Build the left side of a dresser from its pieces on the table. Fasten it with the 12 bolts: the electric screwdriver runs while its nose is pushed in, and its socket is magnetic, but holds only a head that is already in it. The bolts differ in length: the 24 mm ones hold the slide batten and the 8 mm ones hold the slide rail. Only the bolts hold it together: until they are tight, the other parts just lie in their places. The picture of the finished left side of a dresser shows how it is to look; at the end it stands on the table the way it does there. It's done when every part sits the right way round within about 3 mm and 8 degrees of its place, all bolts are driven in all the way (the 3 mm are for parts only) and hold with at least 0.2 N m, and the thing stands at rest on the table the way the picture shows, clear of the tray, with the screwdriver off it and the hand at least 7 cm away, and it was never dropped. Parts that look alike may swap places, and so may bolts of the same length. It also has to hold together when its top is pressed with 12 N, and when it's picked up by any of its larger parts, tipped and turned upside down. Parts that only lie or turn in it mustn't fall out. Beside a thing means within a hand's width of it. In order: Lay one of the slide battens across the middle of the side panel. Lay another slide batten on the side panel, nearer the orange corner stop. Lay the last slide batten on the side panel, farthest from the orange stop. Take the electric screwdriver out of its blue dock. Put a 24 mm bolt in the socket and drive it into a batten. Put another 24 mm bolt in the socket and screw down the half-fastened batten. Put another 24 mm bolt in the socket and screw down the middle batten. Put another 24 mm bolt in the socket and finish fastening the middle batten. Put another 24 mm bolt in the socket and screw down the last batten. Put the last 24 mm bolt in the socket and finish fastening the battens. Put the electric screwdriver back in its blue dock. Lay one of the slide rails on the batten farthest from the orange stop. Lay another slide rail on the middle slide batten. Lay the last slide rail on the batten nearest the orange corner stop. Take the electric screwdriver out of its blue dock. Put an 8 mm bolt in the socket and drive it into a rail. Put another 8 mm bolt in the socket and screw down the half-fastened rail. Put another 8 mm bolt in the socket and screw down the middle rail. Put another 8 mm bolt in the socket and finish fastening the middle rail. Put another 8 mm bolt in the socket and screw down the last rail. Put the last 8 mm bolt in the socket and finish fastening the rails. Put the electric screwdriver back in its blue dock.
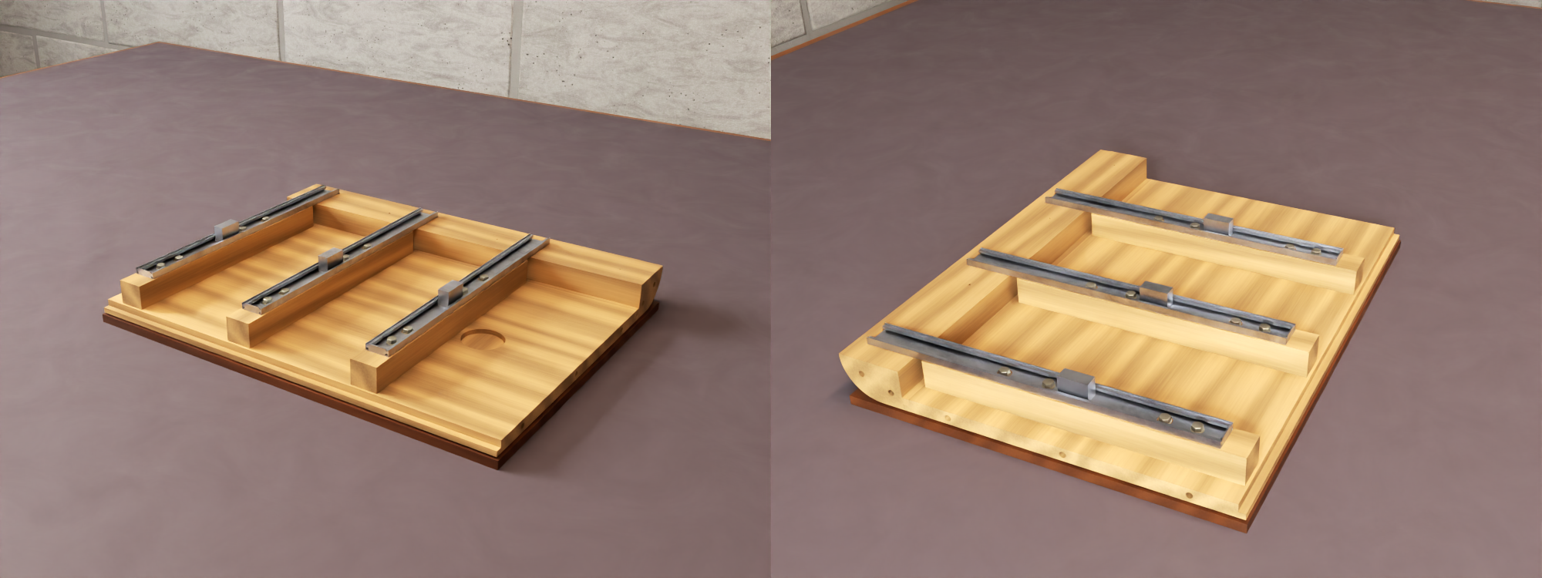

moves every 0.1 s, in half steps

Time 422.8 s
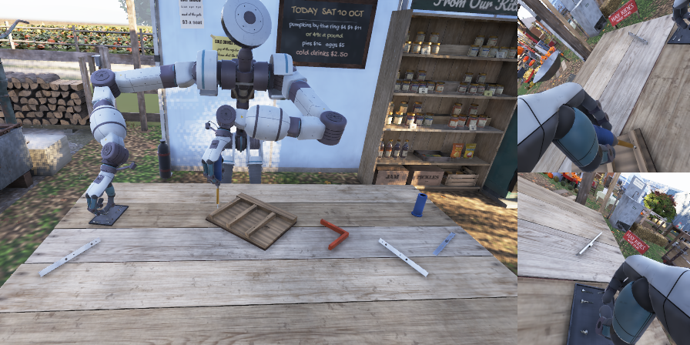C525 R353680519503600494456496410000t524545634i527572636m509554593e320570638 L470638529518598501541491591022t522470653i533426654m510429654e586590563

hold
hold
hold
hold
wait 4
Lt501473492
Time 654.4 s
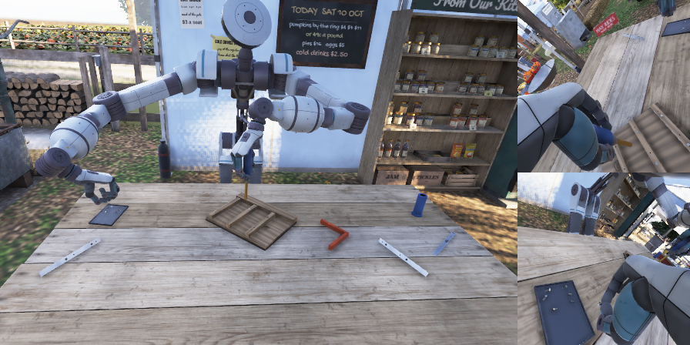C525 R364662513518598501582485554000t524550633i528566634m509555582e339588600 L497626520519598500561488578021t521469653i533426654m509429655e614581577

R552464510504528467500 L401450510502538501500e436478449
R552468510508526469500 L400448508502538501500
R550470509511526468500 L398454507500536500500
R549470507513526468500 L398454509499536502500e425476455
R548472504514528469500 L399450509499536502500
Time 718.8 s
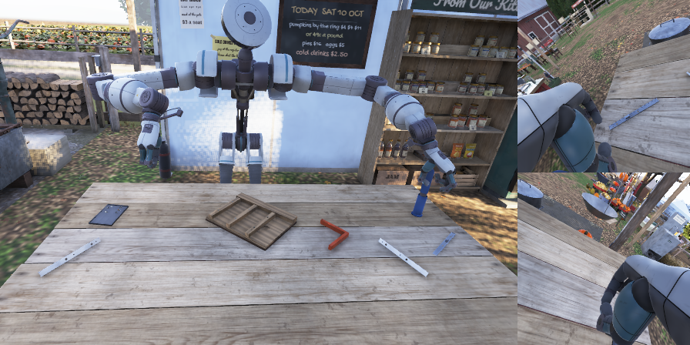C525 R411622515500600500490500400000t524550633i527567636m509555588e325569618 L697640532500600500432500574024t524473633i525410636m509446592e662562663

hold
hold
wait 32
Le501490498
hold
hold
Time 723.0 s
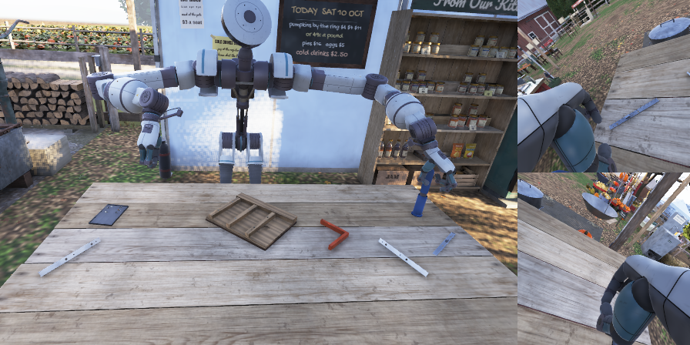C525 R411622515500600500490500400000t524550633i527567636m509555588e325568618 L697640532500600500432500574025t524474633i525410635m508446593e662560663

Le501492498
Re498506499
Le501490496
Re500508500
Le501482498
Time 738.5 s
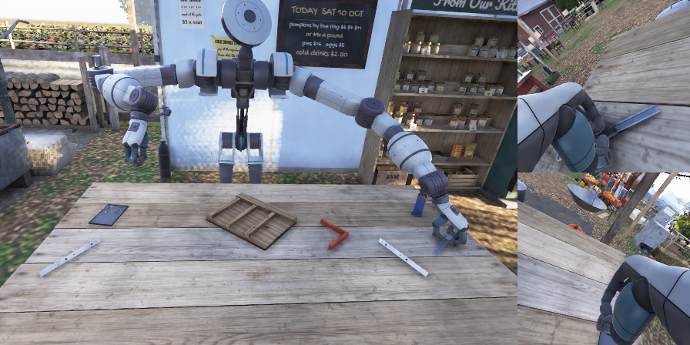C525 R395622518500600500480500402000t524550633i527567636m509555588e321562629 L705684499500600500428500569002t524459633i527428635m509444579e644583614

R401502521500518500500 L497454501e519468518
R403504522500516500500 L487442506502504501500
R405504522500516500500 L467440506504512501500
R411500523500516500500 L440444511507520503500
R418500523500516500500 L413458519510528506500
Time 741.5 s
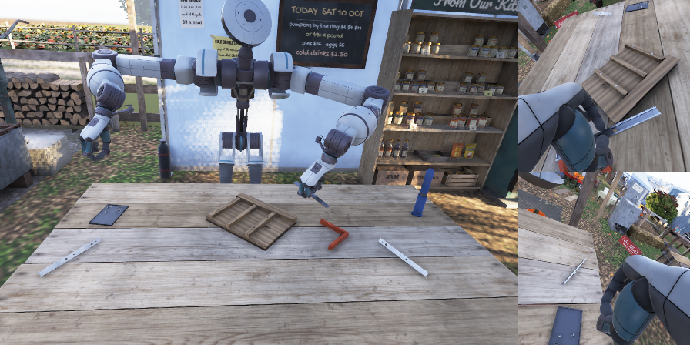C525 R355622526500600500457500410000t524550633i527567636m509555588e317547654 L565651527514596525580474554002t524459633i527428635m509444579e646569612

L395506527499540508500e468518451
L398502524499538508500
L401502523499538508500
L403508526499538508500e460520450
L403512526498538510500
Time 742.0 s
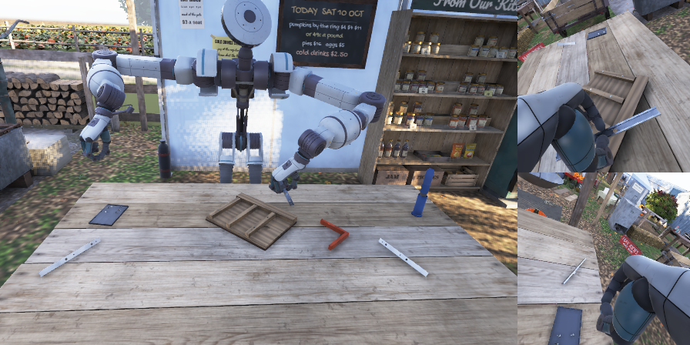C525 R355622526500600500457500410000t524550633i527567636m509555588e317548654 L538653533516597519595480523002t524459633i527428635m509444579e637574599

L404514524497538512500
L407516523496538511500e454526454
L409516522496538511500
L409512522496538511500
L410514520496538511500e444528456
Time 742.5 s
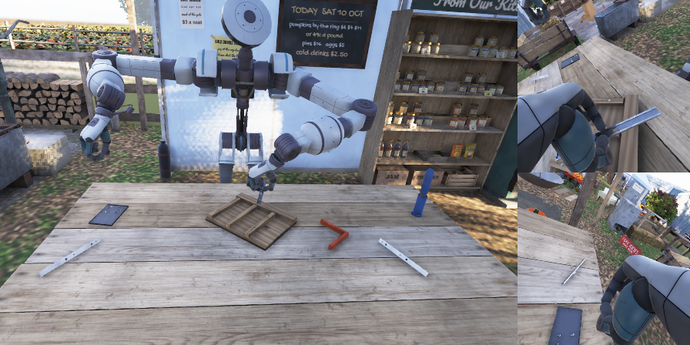C525 R355622526500600500457500410000t524550633i527567636m509555588e317548654 L514657538512599510599489490002t524459633i527428635m509444579e625581587

L407516517493538512500
L407518517493538512500
L408516519496536511500e433530458
L413516519496534511500
L416520516494532510500
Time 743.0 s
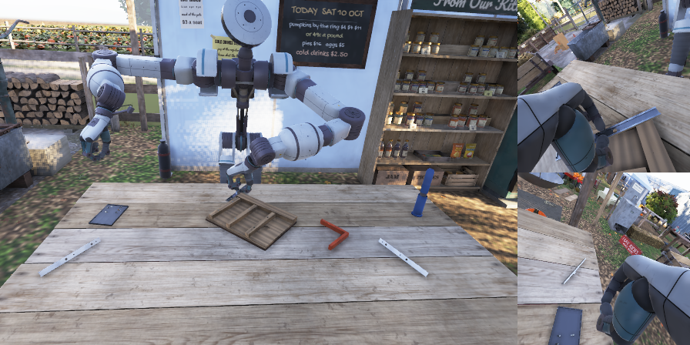C525 R355622526500600500457500410000t524550633i527567636m509555588e317548654 L492660541505600503592497461002t524459633i527428635m509444579e608588576

L436532515494526509500
L460538510498516506500e461524484
L484538507499508502500
L496528500
L500516500
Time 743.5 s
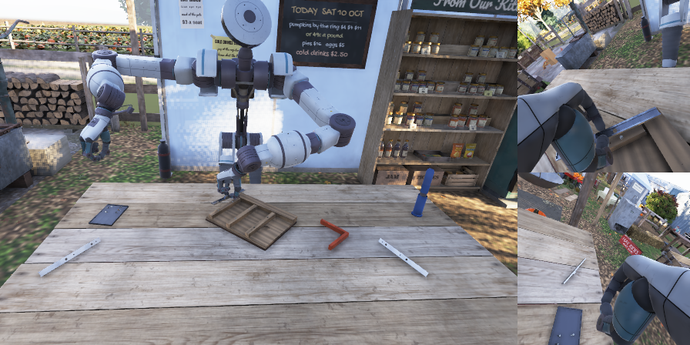C525 R355622526500600500457500410000t524550633i527567636m509555588e317548654 L480669544500600500584500446002t524459633i527428635m509444579e599595572

hold
hold
hold
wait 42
L500504500
L500514500500502500500
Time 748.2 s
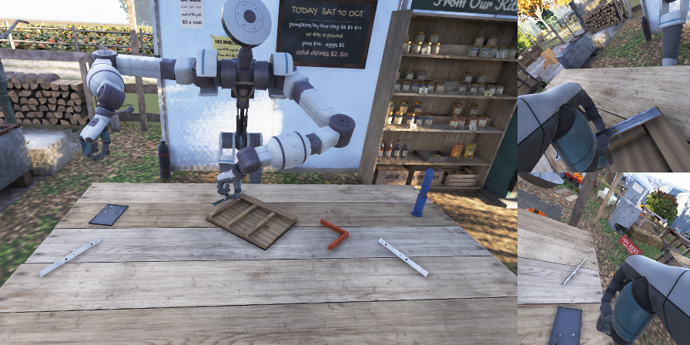C525 R355622526500600500457500410000t524550633i527567636m509555588e317548654 L480670544500600500584500446002t524459633i527428635m509444579e599595573

L502522501
L501524498
L501520498
L500516500
L500512500
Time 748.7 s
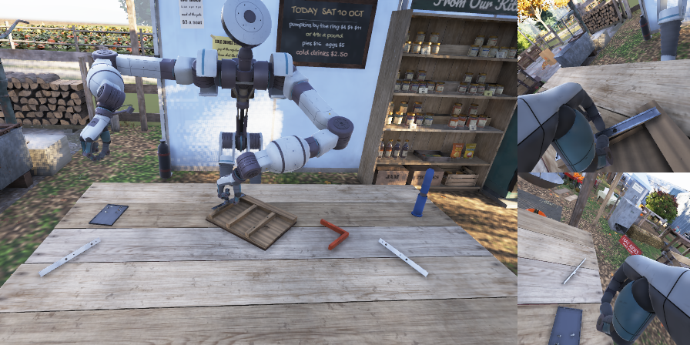C525 R355622526500600500457500410000t524550633i527567636m509555588e317548654 L481676544500600500584500446002t524459633i527428635m509444579e598598573

hold
L500502500
hold
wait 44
L500500500500498500500
hold
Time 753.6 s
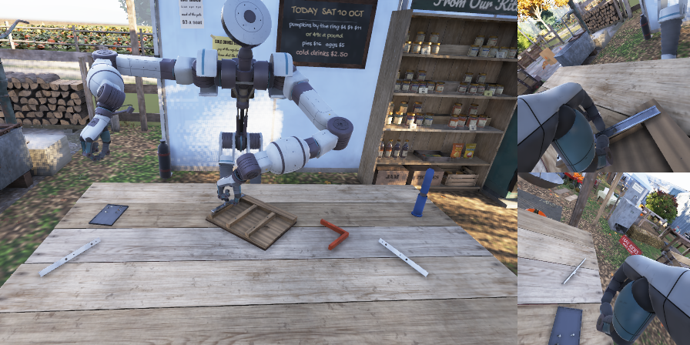C525 R355622526500600500457500410000t524550633i527567636m509555588e317548654 L481677544500600500584500446002t524459633i527428635m509444579e598599573

hold
L500502500
L499504502
L499504502
L499504502
L500506500
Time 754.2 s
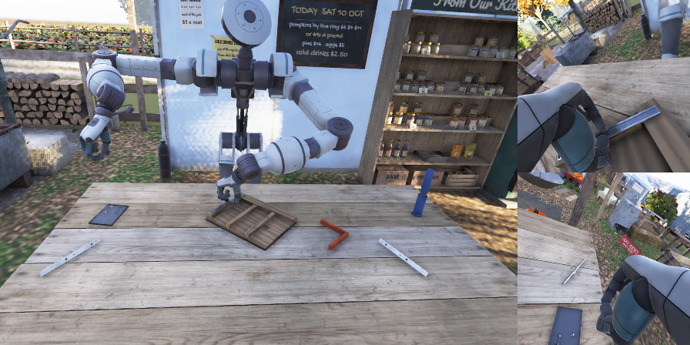C525 R355622526500600500457500410000t524550633i527567636m509555588e317548654 L480677544500600500584500446002t524459633i527428635m509444579e598599574

hold
L500506500
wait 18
L498504499500498500500
L499502497500494500500i501508496
L502502494499492502500
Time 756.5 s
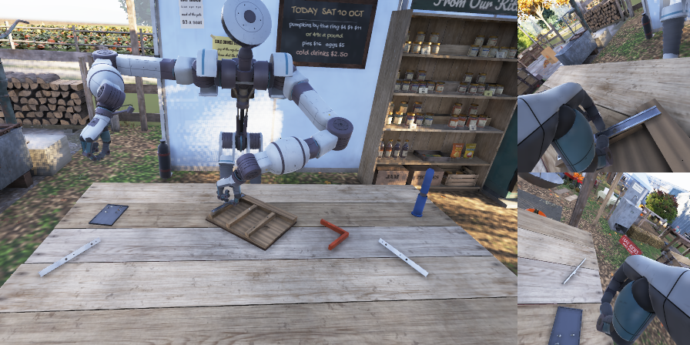C525 R355622526500600500457500410000t524550633i527567636m509555588e317548654 L480677544500600500585500448002t524459633i527428635m509444579e598599574

L505502493499492502500
Le504494501
L501500498500502500500
L495500502500510500500
L491500505500514500500
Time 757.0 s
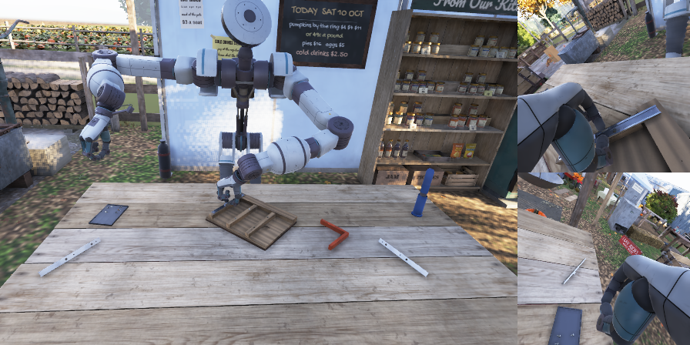C525 R355622526500600500457500410000t524550633i527567636m509555588e317547654 L480677543500600500586500448002t524459634i527428636m509444579e599599574

hold
L497500503500502500500t501491496i501506496
L502500501500494500500
L504502500
L504502500500496500500i501506497
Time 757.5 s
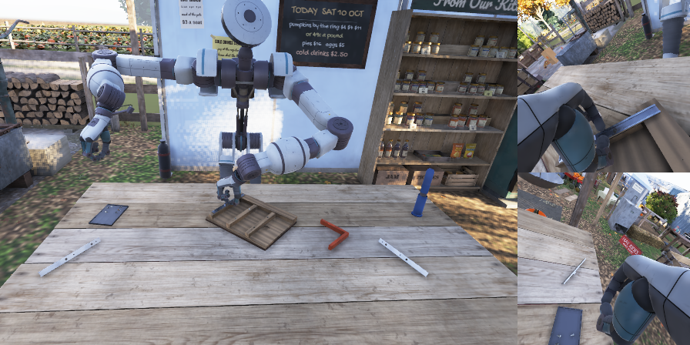C525 R355622526500600500457500410000t524550633i527567636m509555588e317547654 L480677544500600500585500447003t524460634i527429635m509444579e598599574

L500502500
L494502498
L491502496
hold
L496502499
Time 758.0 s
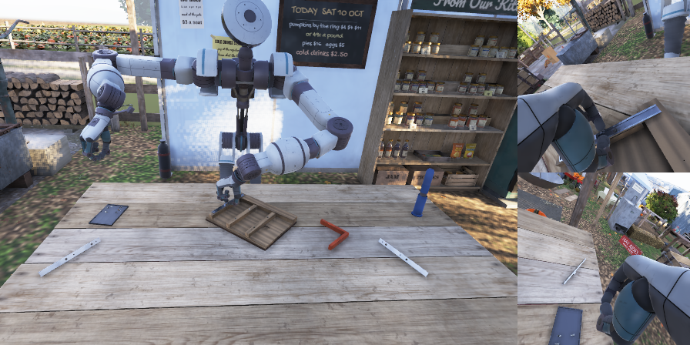C525 R355622526500600500457500410000t524550633i527567636m509555588e317547654 L480677543500600500585500448003t525460634i527429635m509444579e598599574

L499502497500498500500
L501502496500496500500
Lt500491496
L501502498500500500500
L500502504500506500500
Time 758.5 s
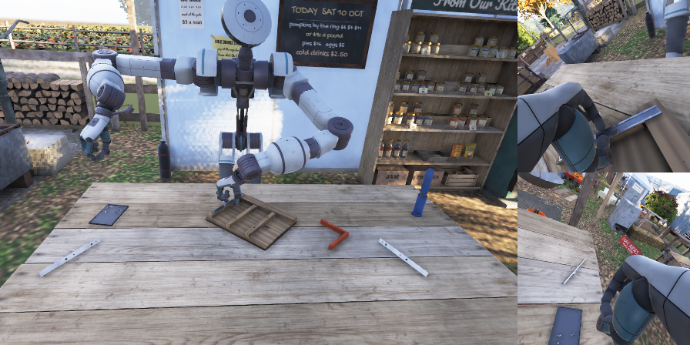C525 R355622526500600500457500410000t524550633i527567636m509555588e317547654 L480677543500600500586500449003t525460634i527429635m509444579e598599574

L500502506
L498502506502504501500
L499502502
L498504499500498500500
L499504497
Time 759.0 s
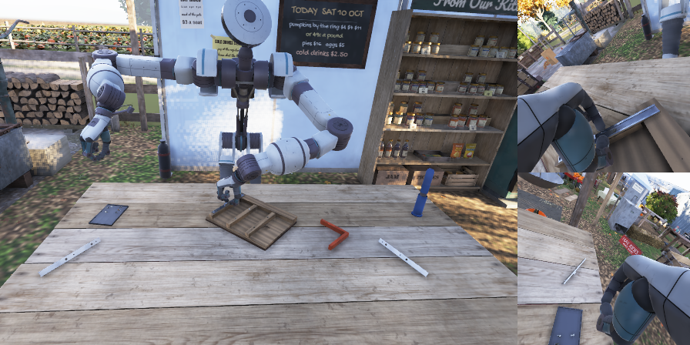C525 R355622526500600500457500410000t524550633i527567636m509555588e317547654 L480677544500600500585500447003t524460633i527429635m509444579e598599574

L499504497500498500500
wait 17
Li501506497
Lt501496499i501503499
Lt500501500i500501500
Li500499500
hold
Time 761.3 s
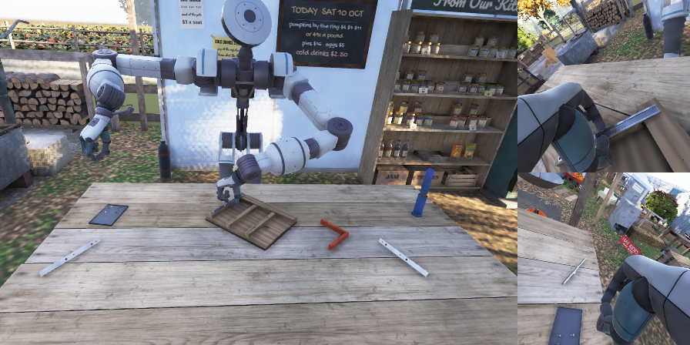C525 R355622526500600500457500410000t524550633i527567636m509555588e317547654 L480678543500600500585500448003t524460633i527429635m509444579e598600574

Lt500502500i500498500
Lt500502500i500498500
Lt500507501i499494500m500500501
Lt500507500i499492500m500501507
Lt500503500m500502509
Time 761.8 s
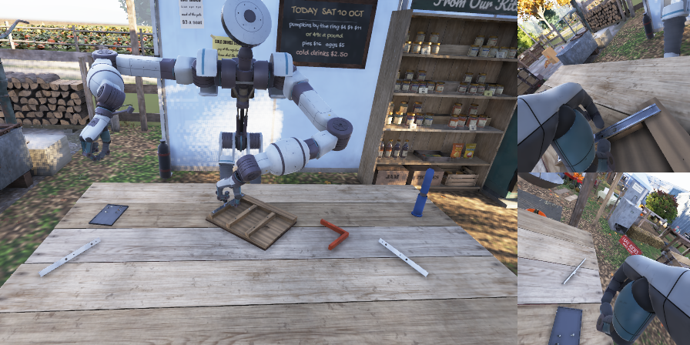C525 R355622526500600500457500410000t524550633i527567636m509555588e317547654 L480678543500600500585500448013t524467633i526421635m509445582e598600574

Lt500499500m500502509
Lm500500507
Lt500498500m500500505
L500496500
L500488500m500500502
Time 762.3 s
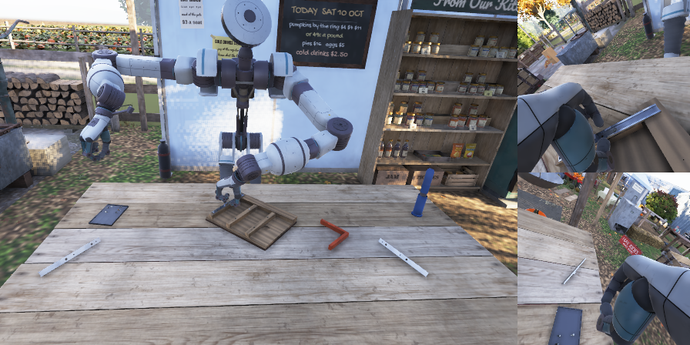C525 R355622526500600500457500410000t524550633i527567636m509555588e317547654 L480677543500600500585500448011t524464633i526419635m509446592e598600574

L500482500
L499478497t500501500e503484493
L493482491t500497500i500504500
L484488481t500496500i500505500
L479496472i500505500
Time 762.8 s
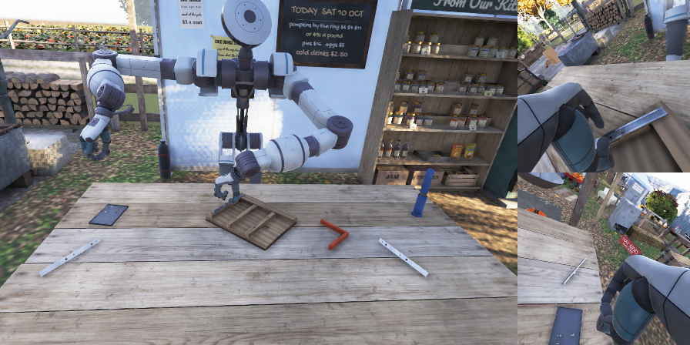C525 R355622526500600500457500410000t524550633i527567636m509555588e317548654 L478673541500600500585500448007t524462634i526423635m509446593e597597572

L475498464t500497500i501505500
L480504470i501505500
L486510481t500498500i501505500
L494514493t500497500i500505500
L498512499t500496500i500505500
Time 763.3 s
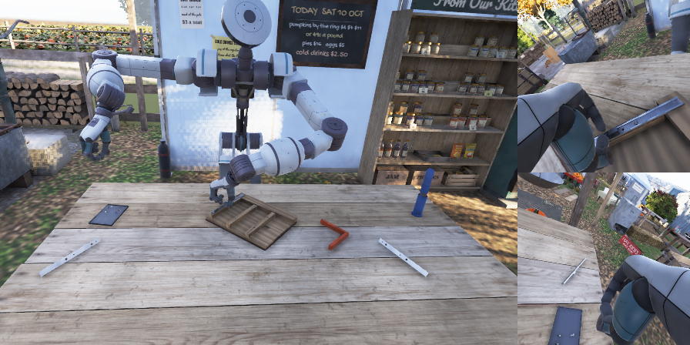C525 R355622526500600500457500410000t524550633i527567636m509555588e317548654 L474675535500600500585500448000t524458634i527430636m509446593e591599569

L500512500t500496500i500505500
L500512500t500495500i501504500
L499508502t500495500
L499506502t500495499
Lt500495499
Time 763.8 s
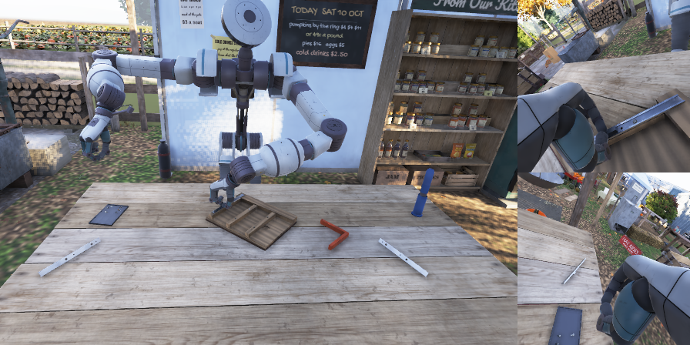C525 R355622526500600500457500410000t524550633i527567636m509555589e317548654 L474677535500600500585500448000t524452634i528435635m509446593e591600570

Lt500499499i500502500
Rt500501500 Lt501496497i501504498m500500497
Lt501494496i501507496m500501496
Lt501493496
Lm500500496
Lm500500496
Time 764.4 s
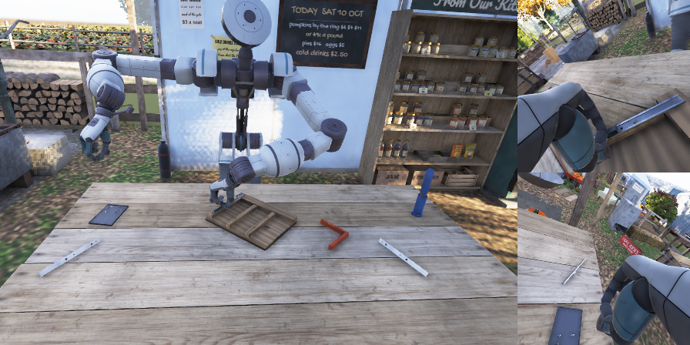C525 R355622526500600500457500410000t524550633i527567636m509555589e317548654 L474677536500600500585500448000t524451632i528436634m509447588e591600570

L505502498m500500496
L508502497m500500496
Lm500500496
L503502499m500500496
L497502503m500500497e499494497
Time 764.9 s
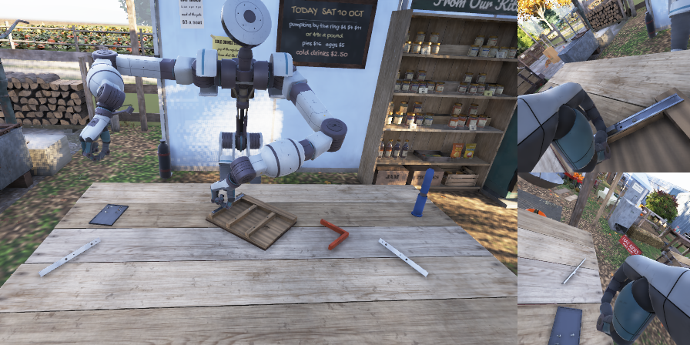C525 R355622526500600500457500410000t524550633i527567636m509555589e317548654 L475677535500600500585500448000t524451632i528436634m509446582e591600570

L493502508m500499497
Li501506498
L499500504m500498498
L509500499
L514502497t501493497
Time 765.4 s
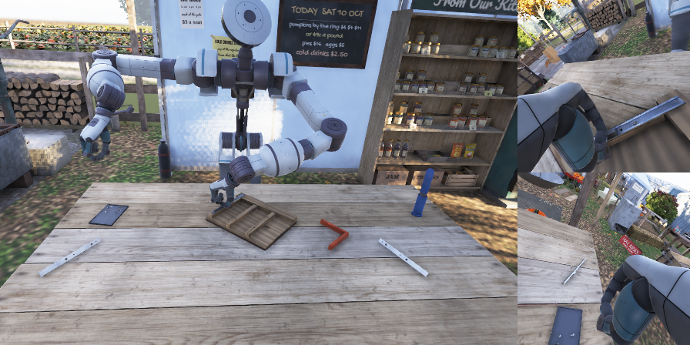C525 R355622526500600500457500410000t524550633i528567636m509555589e317548654 L474677536500600500585500448000t524450632i528437634m509444578e591599570

Li501506497
hold
L497502497t502494497
L491502494
hold
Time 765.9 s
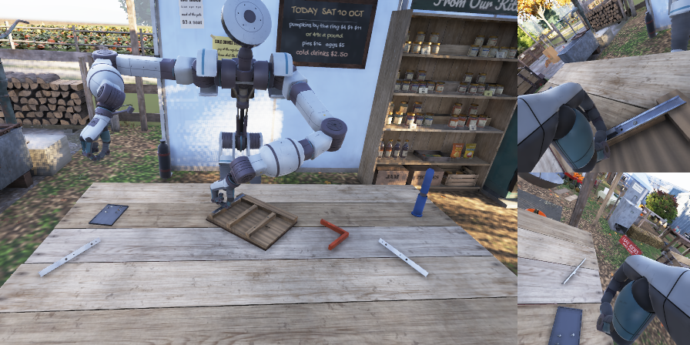C525 R355622526500600500457500410000t524550633i528567636m509555589e317548654 L474677536500600500585500448000t523449632i528437634m509444578e590599570

Lt501496498i500503499m500500501
L501502498m500501502
L503502497m500501503
hold
L503504499m500500502
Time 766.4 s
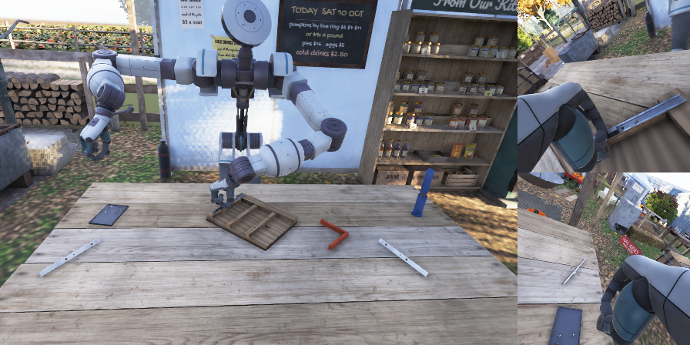C525 R355622526500600500457500410000t524550633i528567636m509555589e317548654 L474677535500600500585500448000t523449633i528437634m509445581e590599569

L500504504
L501504509
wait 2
L500504500t502493497i501506497m500500499
L501504498m500500498
hold
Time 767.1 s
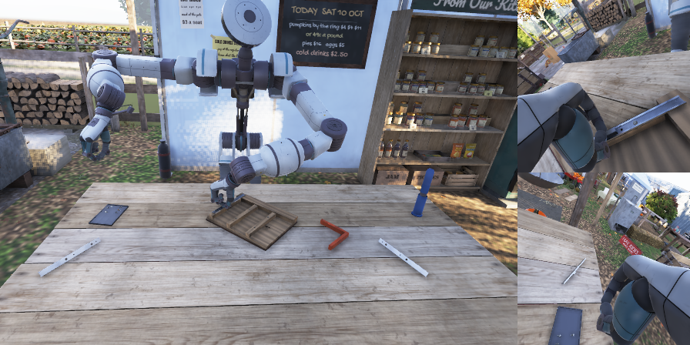C525 R355622526500600500457500410000t524550633i528567636m509555589e317548654 L474677536500600500585500448000t523449633i528437634m509445581e591599570

Lm500499498
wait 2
Lm500500499
hold
L500494500
L500480500
L497464490t502496498i501503498m500501501e501478492
